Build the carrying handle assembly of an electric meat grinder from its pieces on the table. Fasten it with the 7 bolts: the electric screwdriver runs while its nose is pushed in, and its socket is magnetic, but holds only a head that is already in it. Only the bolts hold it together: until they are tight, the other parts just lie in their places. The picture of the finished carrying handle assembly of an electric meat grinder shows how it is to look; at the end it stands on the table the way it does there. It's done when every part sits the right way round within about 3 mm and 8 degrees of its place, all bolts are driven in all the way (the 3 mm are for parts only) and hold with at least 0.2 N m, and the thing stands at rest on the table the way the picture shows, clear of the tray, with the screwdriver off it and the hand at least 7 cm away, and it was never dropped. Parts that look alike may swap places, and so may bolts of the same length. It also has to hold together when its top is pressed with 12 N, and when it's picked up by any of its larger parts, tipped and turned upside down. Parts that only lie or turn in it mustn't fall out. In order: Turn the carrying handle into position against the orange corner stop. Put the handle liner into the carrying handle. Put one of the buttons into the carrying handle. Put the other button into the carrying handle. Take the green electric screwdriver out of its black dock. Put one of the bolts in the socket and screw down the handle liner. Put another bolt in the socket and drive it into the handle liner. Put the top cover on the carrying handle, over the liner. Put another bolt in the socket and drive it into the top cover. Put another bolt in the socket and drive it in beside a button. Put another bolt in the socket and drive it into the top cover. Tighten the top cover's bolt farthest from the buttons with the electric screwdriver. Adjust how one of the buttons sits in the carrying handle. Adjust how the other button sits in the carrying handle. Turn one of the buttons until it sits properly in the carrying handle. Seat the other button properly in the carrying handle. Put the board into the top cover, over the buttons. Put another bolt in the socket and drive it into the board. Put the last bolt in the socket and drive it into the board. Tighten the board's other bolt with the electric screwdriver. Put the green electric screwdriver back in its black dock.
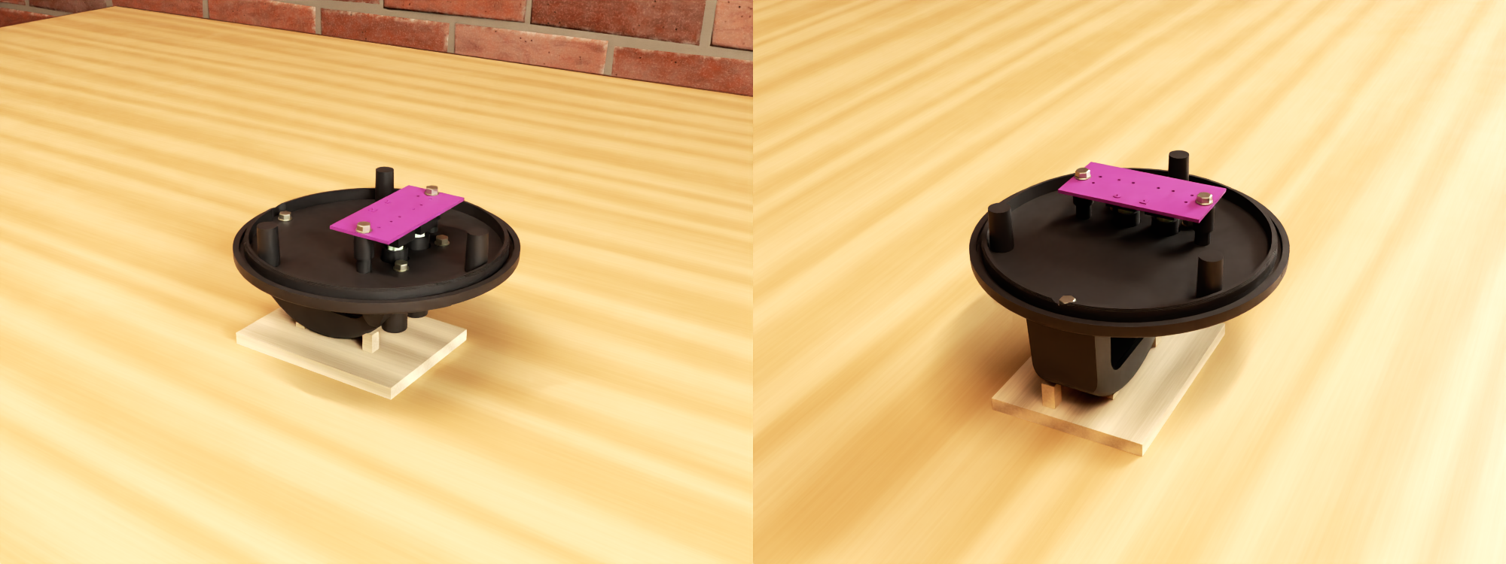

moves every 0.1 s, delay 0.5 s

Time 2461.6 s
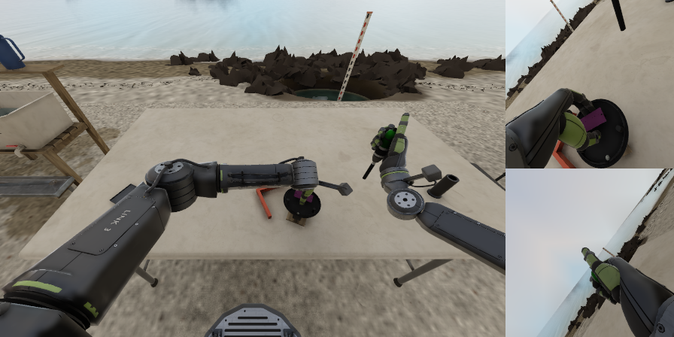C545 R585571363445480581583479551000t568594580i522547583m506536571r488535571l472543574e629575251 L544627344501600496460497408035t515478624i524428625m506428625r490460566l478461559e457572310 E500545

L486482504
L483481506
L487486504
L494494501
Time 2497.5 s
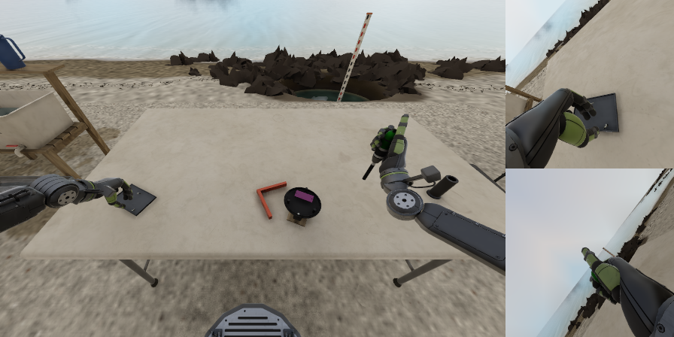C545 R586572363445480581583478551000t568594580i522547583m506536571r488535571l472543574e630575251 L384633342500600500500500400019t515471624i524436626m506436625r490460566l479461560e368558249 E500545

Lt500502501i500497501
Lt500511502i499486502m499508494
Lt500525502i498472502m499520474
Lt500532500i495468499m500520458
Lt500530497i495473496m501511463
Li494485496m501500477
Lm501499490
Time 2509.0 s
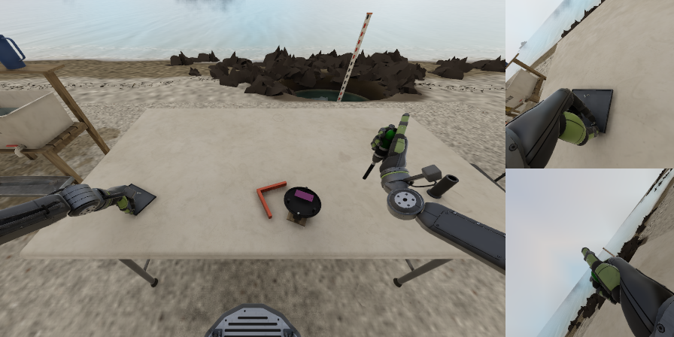C545 R586571363445480581583478551000t568594580i522547583m506536571r488535571l472543574e629575251 L388642342500600499525499403000t514469625i517450624m506457573r490460565l479461559e369560254 E500545

L502499511t506496500i498487504m500500499r500500499l500500499
L503499511t508491500m500500506r499499504l500500505
L503499511t509489499
L503499510t511484498m500500502r500500504
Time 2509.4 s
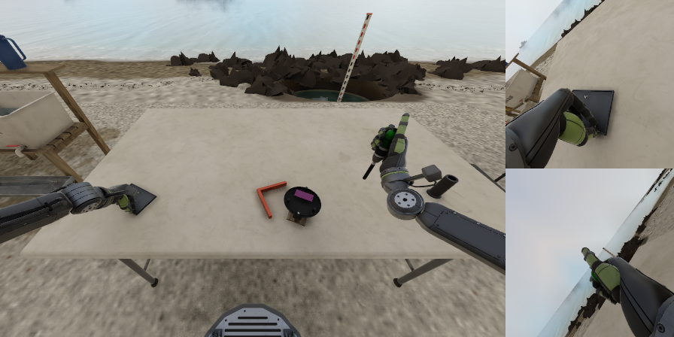C545 R586571364445480581583478551000t568594580i522547583m506536571r488535571l472543574e629575252 L387642344500600499525499403000t509469624i518457621m506456569r491460561l479460556e369561256 E500545

L503497507t513480497m500500502r500500502
L502493505t513477496r500500502
L499487504t511477495
L495479503t507487495i499497500
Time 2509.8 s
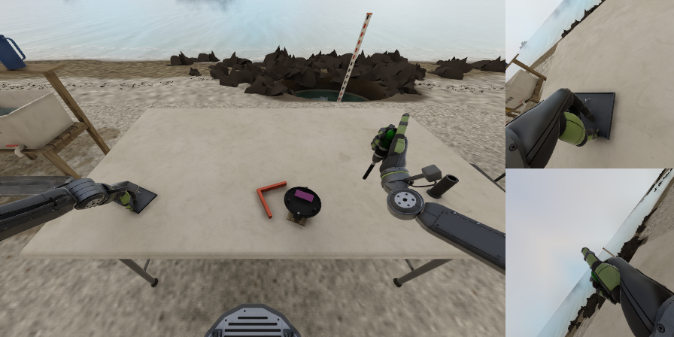C545 R586571363445480581583478551000t568594580i522547583m506536571r488535571l472543574e630575251 L388642347500600499525499403009t508475626i516445625m506457573r490460563l479461559e370562258 E500545

L490473499t497506500
L490472499t495511502
L494482499t495510502i500499500
Lt497505501
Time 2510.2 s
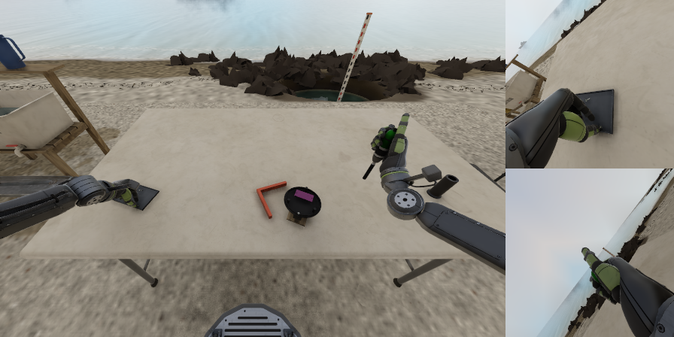C545 R586571364445480581583478551000t568594580i522547583m506536571r488535571l472543574e630575251 L388639349500600500524499403000t520456623i516444625m506457574r490460566l479460560e370561259 E500545

L500499499
Lt499501500
hold
hold
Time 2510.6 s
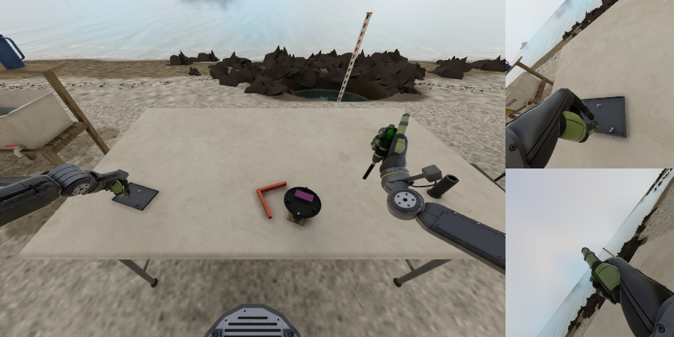C545 R586571363445480581583478551000t568594580i522547583m506536571r488535571l472543574e630575251 L384629349500600500525500403000t517463624i516442625m506457575r490460566l479460560e369558255 E500545

hold
hold
hold
hold
hold
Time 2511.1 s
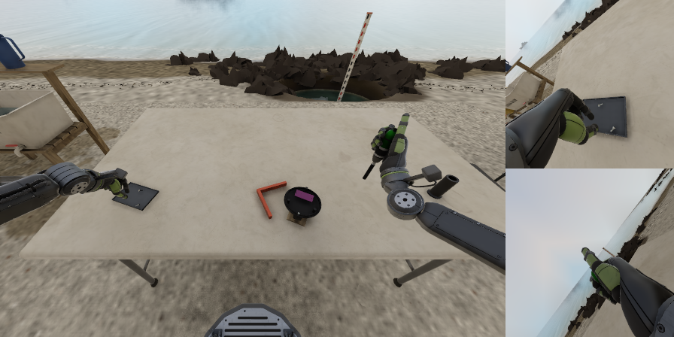C545 R586571363445480581583478551000t568594580i522547583m506536571r488535571l472543574e630575251 L384629349500600500525500403002t515466624i516441625m506457575r490460566l479460560e369558255 E500545

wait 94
Lt500503501i500496501
Lt499514503i498483503
Lt500530502i499469502
Lt500538499i499462498
Lt501533496i501470495
hold
hold
hold
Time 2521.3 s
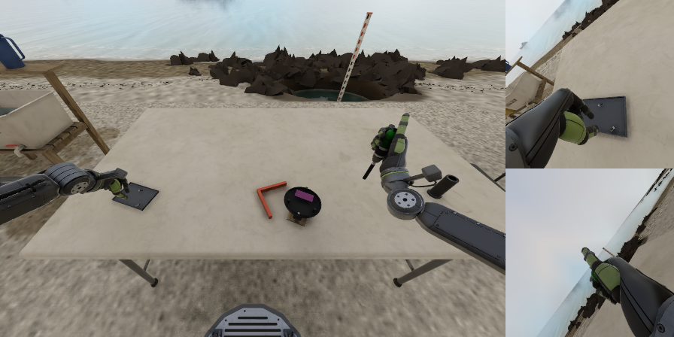C545 R586571363445480581583478551000t568594580i522547583m506536571r488535571l472543574e630575251 L384630349500600500525500403015t515474626i515430628m506457575r490460566l479460560e369558255 E500545

hold
hold
Lt500490501i500505500
L500497499t500484500i500511500
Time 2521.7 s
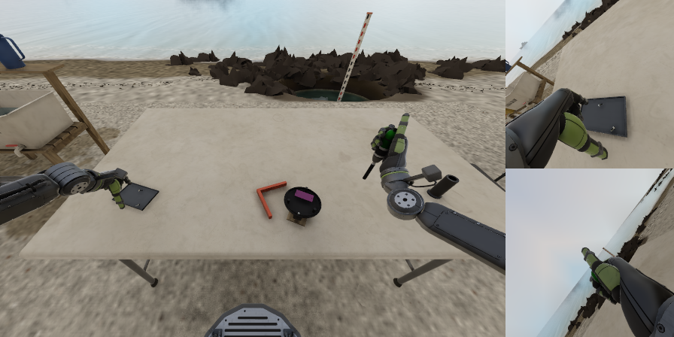C545 R586571363445480581583478551000t568594580i522547583m506536571r488535571l472543574e630575251 L384630349500600500525500403068t515511623i515398625m506457575r490460566l479460560e369558255 E500545

L499496499500499500500t500485498
L500495498501496499500t500488492i500505498
L500496497501493499500t500487485i499508488
L501498497501490498500t500490486i500512482
L502500497501487497500t501489490i501510484
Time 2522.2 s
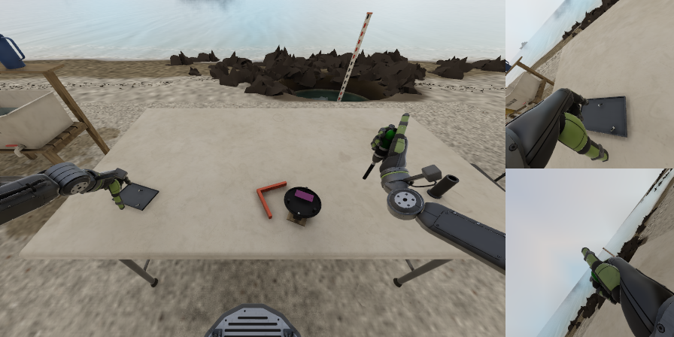C545 R586571363445480581583478551000t568594580i522547583m506536571r488535571l472543574e630575251 L384629349500600500525500403057t516503624i515405627m506457575r490460566l479460560e369558255 E500545

L502502496501484497500t502484496i502509493
L501504494501482497500t501488499i501510499
L501505494502482497500t501491499i502512500
L502505495502482498500i501512500
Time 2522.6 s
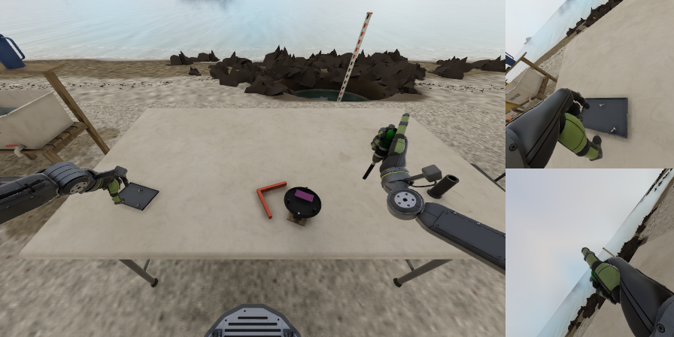C545 R586571363445480581583478551000t568594580i522547583m506536571r488535571l472543574e630575251 L384628348502600501534500406033t516486610i515419615m506457575r490460566l479460560e369558254 E500545

L502505494502482498500t500498500i500505500
L502505494503482498500t500496500i500505500
L501505494503482498500t500502500i501503499e502501507
L502506494503482497500t500499497i502509496m500500498r500500498l500500498
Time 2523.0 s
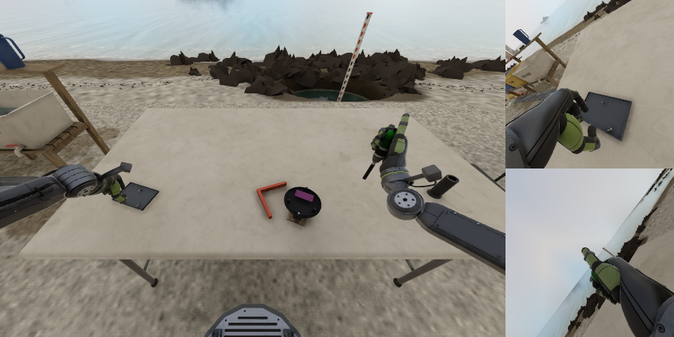C545 R586571363445480581583478551000t568594580i522547583m506536571r488535571l472543574e630575251 L385630346506600504557500418012t517472607i517432608m506457575r490460566l479460560e369559255 E500545

L502505495503483498500t501492495i503513493m500500497r500500497l500500497
L501506495502485498500t501489495i502512494m500500497r500500497l501500497
L501507496501488499500t501492498i500505498m500500497r500500497l501499497
L501507497501491499500t499503503i497490506m500500503r500500502l500500502
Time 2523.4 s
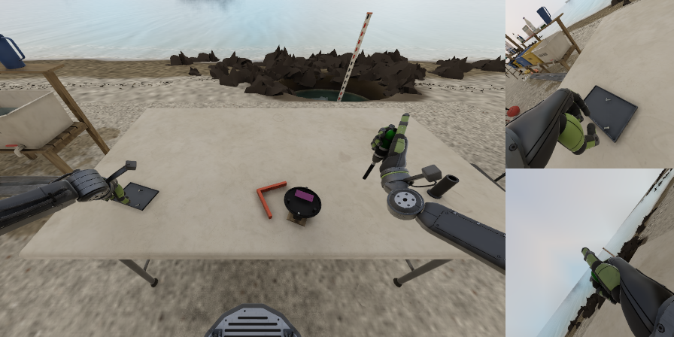C545 R586571363445480581583478551000t568594580i522547583m506536571r488535571l472543574e630575251 L386633344507599510577500436005t518468606i518439608m506457574r490460566l479460560e370561258 E500545

L500505498501495500500i498491505m500500502r500500502l500500502
L500503499t500504503m500500502
Lt500502502m500500501r500500502l500500501
L500500499t500501501i500499500
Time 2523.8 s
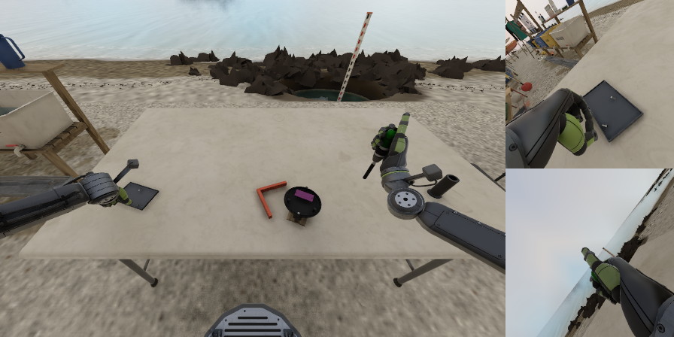C545 R586571363445480581583478551000t568594580i522547583m506536571r488535571l472543574e630575251 L386635343507599515589500455000t518462603i520450603m506457571r490460563l479460557e371562261 E500545

Ll500501501
hold
hold
hold
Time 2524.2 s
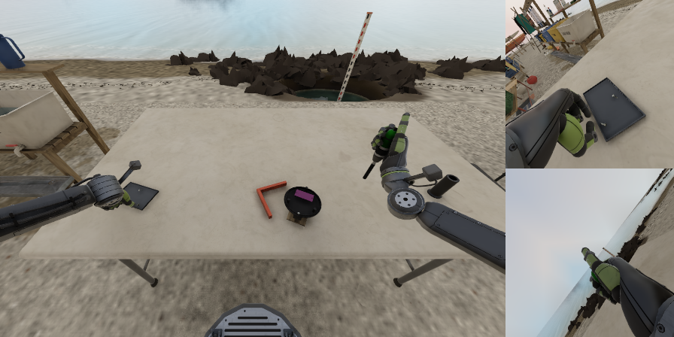C545 R586571363445480581583478551000t568594580i522547583m506536571r488535571l472543574e630575251 L387637343507599516591500459001t518465606i518441608m506457573r490460565l479460559e372563262 E500545

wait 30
L501501500
L504507503
L506513505
L506516505500499499500
L505516503
L503512501
L501507500
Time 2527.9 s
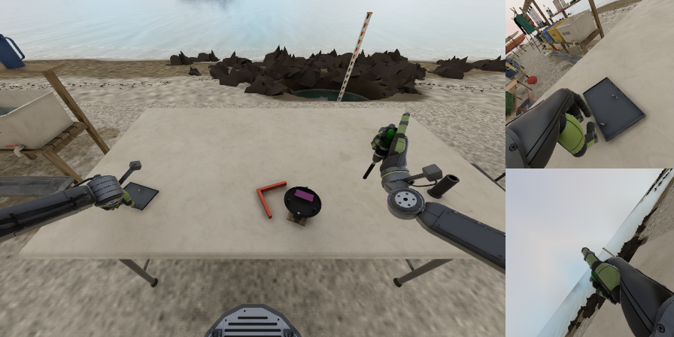C545 R586571363445480581583478551000t568594580i522547583m506536571r488535571l472543574e630575251 L387638343507599516591500459002t518466606i518440608m506457574r490460566l478461560e372564263 E500545

L499504499
L499503499
hold
hold
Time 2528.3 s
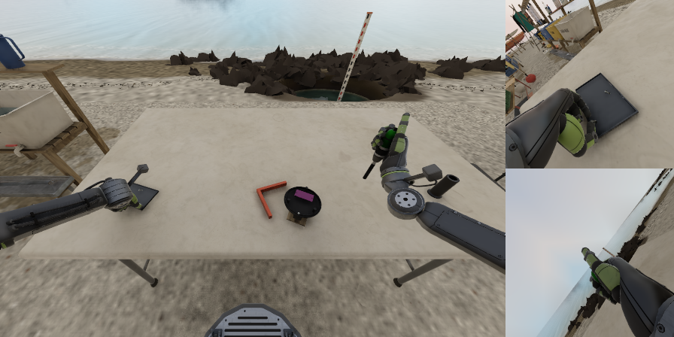C545 R586571363445480581583478551000t568594580i522547583m506536571r488535571l472543574e630575251 L389645345508599515591499459002t518466606i518440608m506457574r490460566l478461560e374567266 E500545

hold
hold
hold
hold
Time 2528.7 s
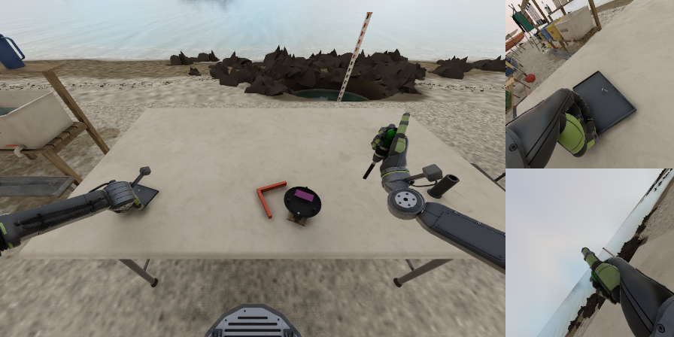C545 R586571363445480581583478551000t568594580i522547583m506536571r488535571l472543574e629575251 L389647346507598516591500459002t518466606i518441607m506457574r490460566l478461560e374568267 E500545

L499501499t499500501
Li499499501
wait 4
Lt500498501i500501501
Lt500499500i500502500r500500499
Lt501496498i501504498m500500498r500500498l501499498
Lt501495497i501506497m500500497r500500497
Lm500500497r500500497l501499497
Lt500496499m500500497r500500497
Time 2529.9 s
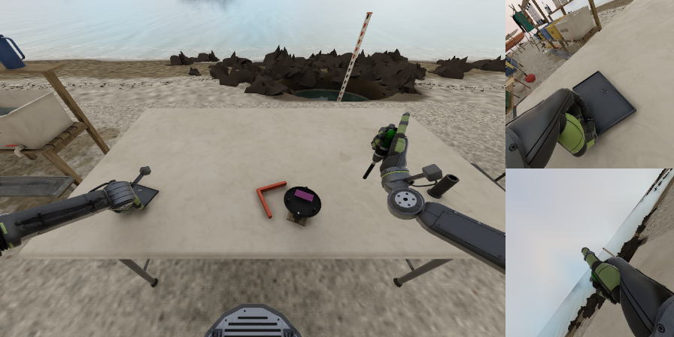C545 R586571363445480581583478551000t568594580i522547583m506536571r488535571l472543574e629575251 L389647346507598516591500459001t517465606i518441608m506457574r490460566l478461560e374568267 E500545

Li500502499m500500497r500500497l500500498
Lt500496499m500500497r500500497l500500498
Li500503500m500500497r500500497l500500498
Lm500500497r500500497l500499498
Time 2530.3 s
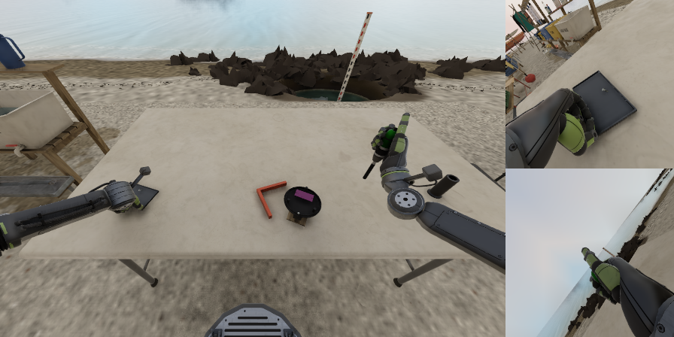C545 R586571363445480581583478551000t568594580i522547583m506536571r488535571l472543574e629575251 L389647346508598516591499459000t518461604i519446606m506457572r490460564l479460558e374568267 E500545

Lt500496499i501504499m500500497r500499497l500499498
Lm500500497l500499498
L500500499t500495498i501504498m500499498l500499498
Lm500499498r500499499
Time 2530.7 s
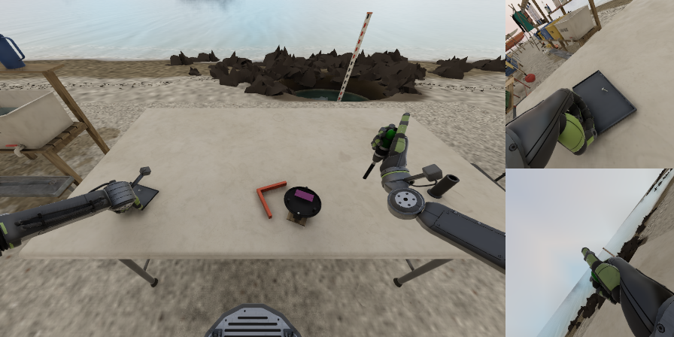C545 R586571363445480581583478551000t568594580i522547583m506536571r488535571l472543574e629575251 L389647346508598516591499459000t518460604i519446606m507457568r490460560l479460555e374568267 E500545

Lm500499499
L500498499m500499499r499499499l500500499
L500496499r499499499
L499494500r500498499
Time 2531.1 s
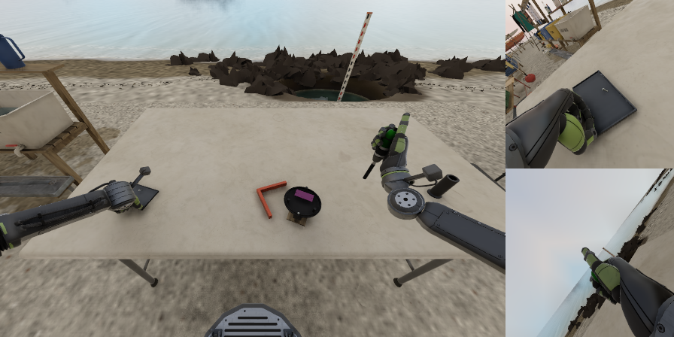C545 R586571363445480581583478551000t568594580i522547583m506536571r488535571l472543574e629575251 L389647346508598516591499459000t518460605i520447607m507457564r490459557l478459552e374568267 E500545

L499492499
L500491499r500499500
L500491499
L500494499
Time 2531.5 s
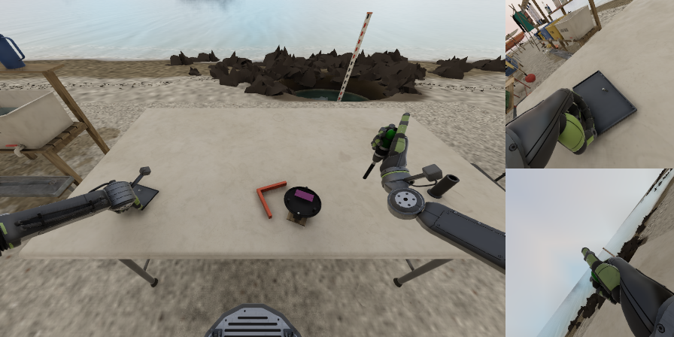C545 R586571363445480581583478551000t568594580i522547583m506536571r488535571l472543574e629575251 L389647346508599516591499459000t518459605i520447607m507455563r490458556l478458551e374568266 E500545

L499497499
hold
hold
hold
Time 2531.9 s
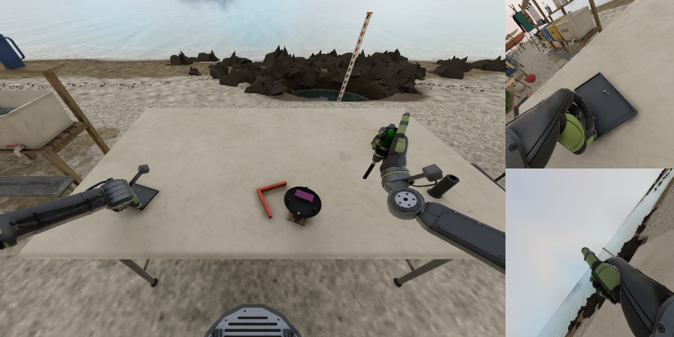C545 R586571363445480581583478551000t568594580i522547583m506536571r488535571l472543574e630575251 L389644346508598516591499459000t518459605i519447607m507455563r490457556l478458551e374567266 E500545

hold
hold
hold
hold
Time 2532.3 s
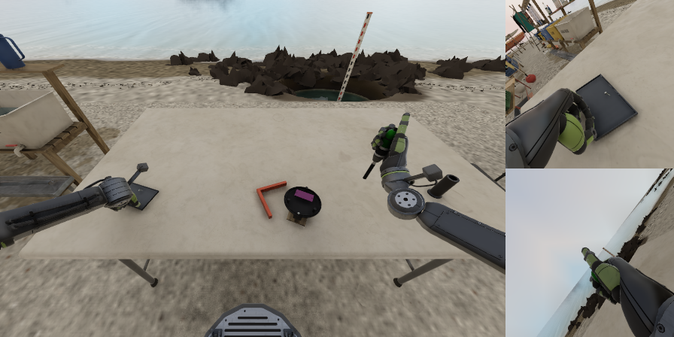C545 R586571363445480581583478551000t568594580i522547583m506536571r488535571l472543574e630575251 L389643346508598516591499459000t518459605i519447607m507455563r490457556l478458551e374566265 E500545

hold
hold
hold
hold
Lt501496498
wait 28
R495499500500499501500 L501497499
R489500501501497502500 L503495500501501500500
R476502502502493504500 L507494500503502500500
R465504503502489507500 L512493500504502499500
R457505505502487509500e484524517 L520493500506503498500
R454506506502487509500 L526494500508504497500
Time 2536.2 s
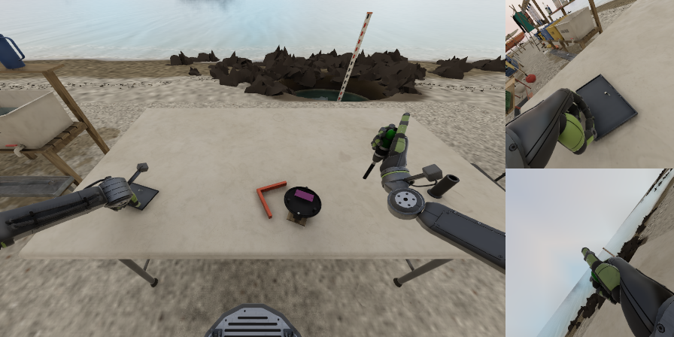C545 R586571363445480581583479551000t568594580i522547583m506536571r488535571l472543574e629575251 L389643346507598516591499459000t518459605i520447607m507455563r490457556l478458551e374566265 E500545

R452506506502487510500 L530496500509505497500
R453506505501486510500 L531497501510506497500
R453505504501486510500e478520519 L531496501510506496500
R453506503500486510500 L531496500510505496500
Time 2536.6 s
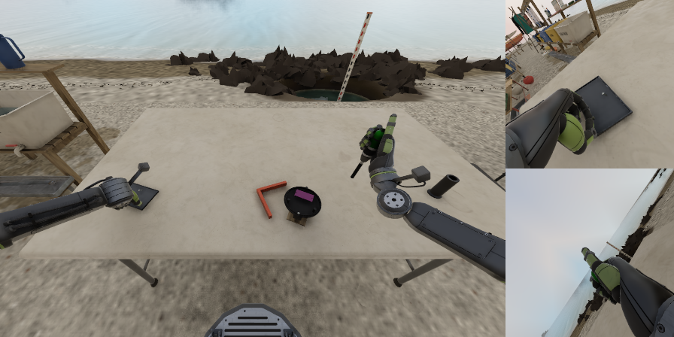C545 R574572365438472573578484560000t568594580i522547583m506536571r488535571l472543574e625584256 L393640346509598520590501457000t518459605i520447607m507455563r490457556l478458551e373566265 E500545

R453506504499486510500 L531496499510505496500
R453506505499486509500 L531497499510506496500
R453505506499487509500 L531497500510506495500e504506506
R452505506498487510500e470511522 L530497501510505495500
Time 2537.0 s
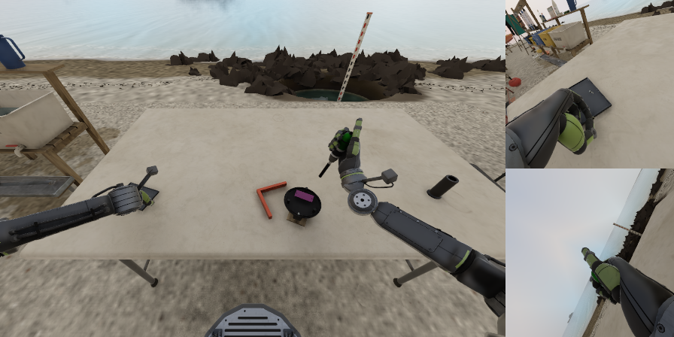C545 R553575367430460559566493575000t568594580i522547583m506536571r488535571l472543574e615596265 L406639347515594532587503450000t518459605i520447607m507455563r490457556l478458551e374569265 E500545

R452505505497486510500 L531497502510505495500
R453504504497486509500 L531497501509506495500
R454505504496487509500 L531497501509506495500
R453504505496487509500 L530496501510505495500
